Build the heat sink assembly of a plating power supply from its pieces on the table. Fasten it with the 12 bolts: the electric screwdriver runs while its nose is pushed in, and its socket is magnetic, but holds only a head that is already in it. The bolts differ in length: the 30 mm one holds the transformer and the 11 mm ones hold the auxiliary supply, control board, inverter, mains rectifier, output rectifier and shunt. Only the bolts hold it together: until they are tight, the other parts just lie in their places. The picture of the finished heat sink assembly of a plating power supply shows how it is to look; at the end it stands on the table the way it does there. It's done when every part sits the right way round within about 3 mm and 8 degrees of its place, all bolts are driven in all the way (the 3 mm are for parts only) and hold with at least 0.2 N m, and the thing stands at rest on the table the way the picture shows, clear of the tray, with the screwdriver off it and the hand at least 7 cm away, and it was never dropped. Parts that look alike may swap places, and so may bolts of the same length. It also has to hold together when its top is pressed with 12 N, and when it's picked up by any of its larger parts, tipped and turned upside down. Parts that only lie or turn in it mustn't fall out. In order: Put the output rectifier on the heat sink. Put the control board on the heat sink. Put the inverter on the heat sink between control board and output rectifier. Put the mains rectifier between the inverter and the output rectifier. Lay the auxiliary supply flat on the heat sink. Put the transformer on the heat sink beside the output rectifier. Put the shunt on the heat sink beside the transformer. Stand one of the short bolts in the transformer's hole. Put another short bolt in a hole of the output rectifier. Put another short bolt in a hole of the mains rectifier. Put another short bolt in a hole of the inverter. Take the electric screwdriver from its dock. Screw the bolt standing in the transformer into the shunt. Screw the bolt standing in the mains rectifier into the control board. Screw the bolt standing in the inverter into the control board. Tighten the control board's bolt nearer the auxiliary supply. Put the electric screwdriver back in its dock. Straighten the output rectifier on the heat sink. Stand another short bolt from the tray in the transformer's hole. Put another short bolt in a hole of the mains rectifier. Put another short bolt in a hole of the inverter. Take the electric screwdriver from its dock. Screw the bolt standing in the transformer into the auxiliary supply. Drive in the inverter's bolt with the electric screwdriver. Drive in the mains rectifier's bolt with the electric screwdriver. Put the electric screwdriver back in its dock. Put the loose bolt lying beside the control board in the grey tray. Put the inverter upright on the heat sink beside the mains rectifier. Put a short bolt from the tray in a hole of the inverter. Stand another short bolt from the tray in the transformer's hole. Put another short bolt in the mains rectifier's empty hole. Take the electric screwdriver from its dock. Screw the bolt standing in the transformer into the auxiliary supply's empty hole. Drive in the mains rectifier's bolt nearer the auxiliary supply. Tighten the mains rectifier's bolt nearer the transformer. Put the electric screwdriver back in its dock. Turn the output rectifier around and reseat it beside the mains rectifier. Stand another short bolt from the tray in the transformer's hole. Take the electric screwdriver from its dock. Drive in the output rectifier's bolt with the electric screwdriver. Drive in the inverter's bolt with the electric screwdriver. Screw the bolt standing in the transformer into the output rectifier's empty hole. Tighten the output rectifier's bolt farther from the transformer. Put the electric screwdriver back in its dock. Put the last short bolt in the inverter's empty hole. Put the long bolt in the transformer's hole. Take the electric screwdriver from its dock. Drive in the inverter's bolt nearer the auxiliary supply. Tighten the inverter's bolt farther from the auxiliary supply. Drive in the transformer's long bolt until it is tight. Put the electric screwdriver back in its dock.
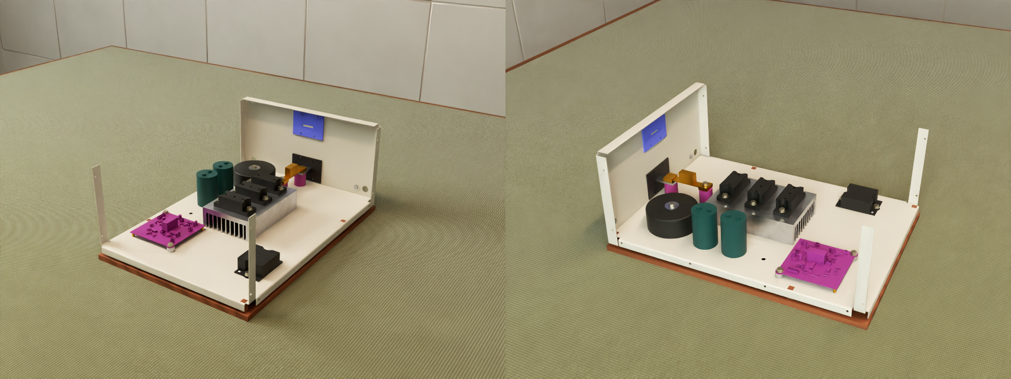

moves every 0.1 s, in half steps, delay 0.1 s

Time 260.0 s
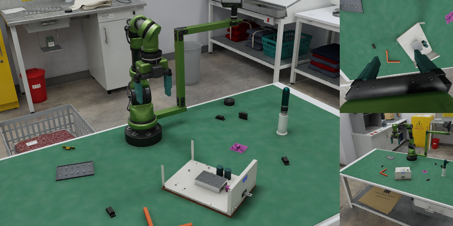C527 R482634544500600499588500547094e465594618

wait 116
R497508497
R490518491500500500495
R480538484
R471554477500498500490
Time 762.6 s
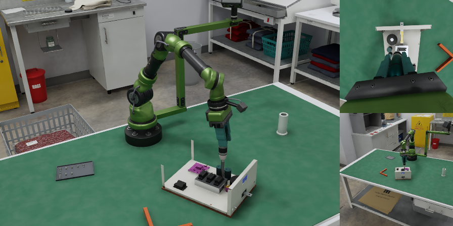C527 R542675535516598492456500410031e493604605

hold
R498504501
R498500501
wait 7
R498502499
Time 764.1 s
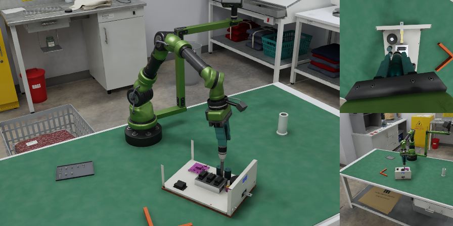C527 R542674535516598493456500410031e493604605

R498476499
R498476499
R498478501
R495482503
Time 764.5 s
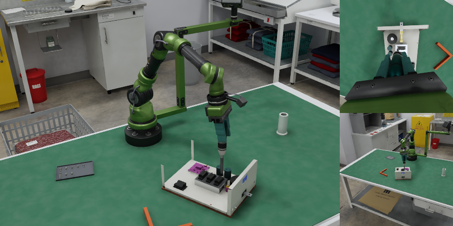C527 R541669535516598493456500410031e493604606

R491484503501502498500
R493486502
R496490501
R498494501
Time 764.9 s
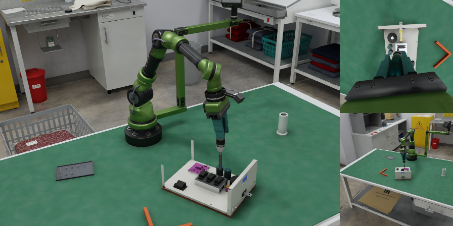C527 R540666536517598493455501411031e491603607

hold
R500498500
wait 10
R502502501
R504508499
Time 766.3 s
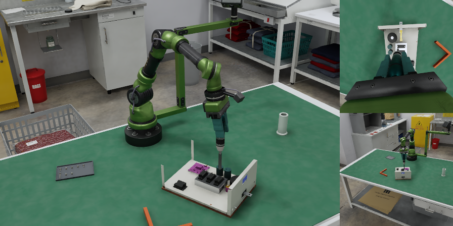C527 R540666536517598493455501411031e491602607

R509518497
R510526495
R507524496
R507516498
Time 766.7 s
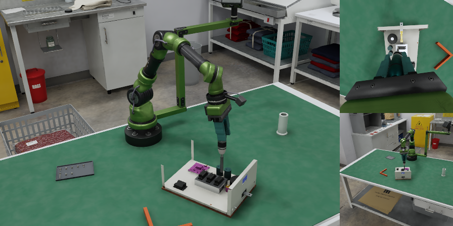C527 R541670535517598493455501411031e493604606

R505506497
R502502499
hold
hold
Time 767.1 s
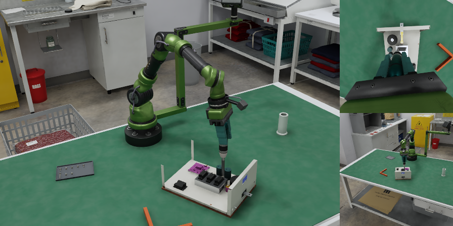C527 R542672535517598493455501411031e493604605

hold
hold
R498496499
R498496501
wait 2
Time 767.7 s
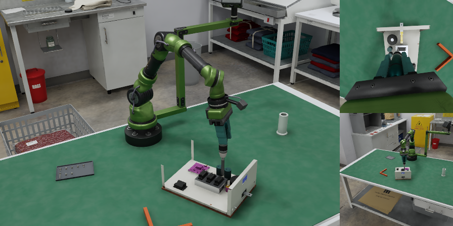C527 R542672535517598493455501411031e493604605

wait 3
R500500500
R500504500
R498506499
hold
R500502500
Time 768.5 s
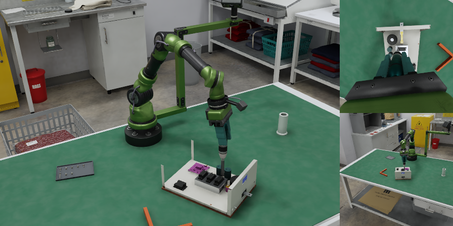C527 R542673535517598493455501411031e493604605

R500504500
hold
hold
hold
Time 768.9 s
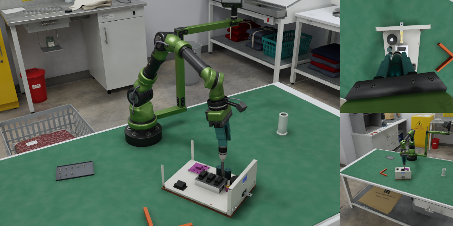C527 R542674535517598493455501411031e493604605

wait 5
R500500500
R500504500
R500506500
R500506500
hold
